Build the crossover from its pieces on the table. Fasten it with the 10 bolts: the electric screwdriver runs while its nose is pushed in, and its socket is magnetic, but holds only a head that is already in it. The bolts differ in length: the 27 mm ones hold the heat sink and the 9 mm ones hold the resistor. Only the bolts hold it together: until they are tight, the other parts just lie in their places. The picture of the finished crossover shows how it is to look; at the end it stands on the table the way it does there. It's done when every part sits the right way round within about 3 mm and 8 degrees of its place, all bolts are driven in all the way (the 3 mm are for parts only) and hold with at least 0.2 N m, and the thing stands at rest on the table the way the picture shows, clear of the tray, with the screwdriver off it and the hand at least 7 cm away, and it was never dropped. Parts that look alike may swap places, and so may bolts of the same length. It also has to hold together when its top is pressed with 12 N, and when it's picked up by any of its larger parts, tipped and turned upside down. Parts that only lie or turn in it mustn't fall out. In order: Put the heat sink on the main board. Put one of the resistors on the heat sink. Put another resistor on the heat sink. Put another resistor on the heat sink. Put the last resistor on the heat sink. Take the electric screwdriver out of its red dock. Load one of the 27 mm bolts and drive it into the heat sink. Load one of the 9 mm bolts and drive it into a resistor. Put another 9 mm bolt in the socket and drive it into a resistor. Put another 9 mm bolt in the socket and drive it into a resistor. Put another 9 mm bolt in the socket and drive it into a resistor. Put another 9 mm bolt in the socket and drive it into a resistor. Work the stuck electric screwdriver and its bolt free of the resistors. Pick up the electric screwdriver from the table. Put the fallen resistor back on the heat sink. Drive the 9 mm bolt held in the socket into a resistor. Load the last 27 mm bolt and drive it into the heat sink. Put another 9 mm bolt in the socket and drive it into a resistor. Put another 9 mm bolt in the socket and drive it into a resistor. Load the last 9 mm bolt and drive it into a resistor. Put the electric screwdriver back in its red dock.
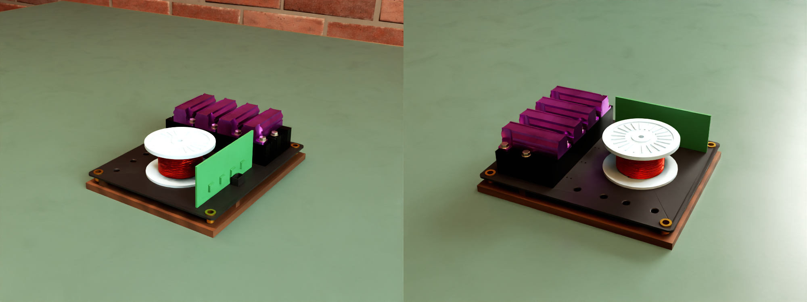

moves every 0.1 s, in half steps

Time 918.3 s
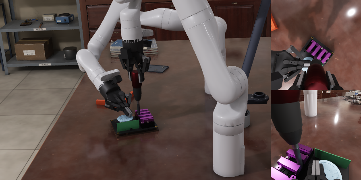C522 R482676640553547430421499439000e479600752 L491642642503600503578499437037e521525579

hold
hold
hold
hold
hold
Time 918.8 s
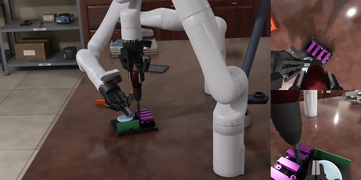C522 R482676640553547430421499439000e479600752 L491642642503600503578499437037e521525579

hold
hold
hold
hold
hold
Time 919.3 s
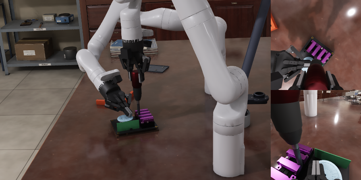C522 R482676640553547430421499439000e479600752 L491642642503600503578499437037e521525579

hold
hold
hold
hold
hold
